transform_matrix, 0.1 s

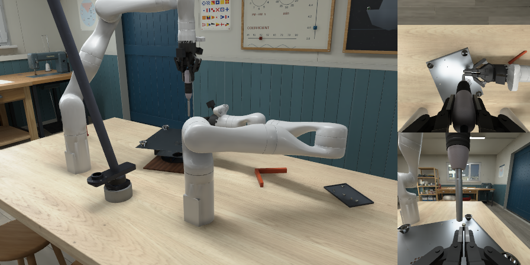R 431 -22 186, 0 100 -9, 100 0 0, 2. L 423 -1 386, 0 0 -100, 0 -100 0, 31. Camera -679 -907 599, 75 58 -31, 61 -79 -2
right matrix: -0.001 1.000 0.000 0.431 0.088 0.000 0.996 -0.022 0.996 0.001 -0.088 0.186; gripper: 0.002
left matrix: 1.000 0.000 -0.005 0.423 0.000 -1.000 0.003 -0.001 -0.005 -0.003 -1.000 0.386; gripper: 0.031

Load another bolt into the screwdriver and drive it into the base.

right matrix: -0.001 1.000 0.000 0.431 0.089 0.000 0.996 -0.022 0.996 0.001 -0.089 0.186; gripper: 0.001
left matrix: 1.000 0.000 -0.004 0.429 0.000 -1.000 0.002 -0.001 -0.004 -0.002 -1.000 0.383; gripper: 0.021
